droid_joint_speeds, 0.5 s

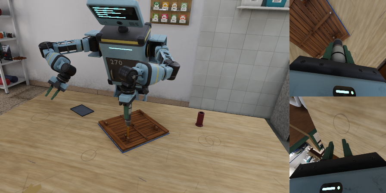R joints 104 58 -101 123 -141 93 -133, 491 -352 135, 46 -45 -77, -24 77 -59, 28. L joints 102 27 -73 66 76 -97 -55, 624 217 179, 1 0 -100, 100 -3 1, 31. Torso joints 434. Base. Camera 1394 477 646, -89 -21 -41, -24 97 4

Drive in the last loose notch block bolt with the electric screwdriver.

[0.00, 0.00, 0.00, 0.00, 0.00, 0.00, 0.00, 0.75, -0.01, 0.00, 0.00, 0.00, 0.00, 0.01, 0.00, 1.00, 0.000, 0.000, 0.000, 0.000]
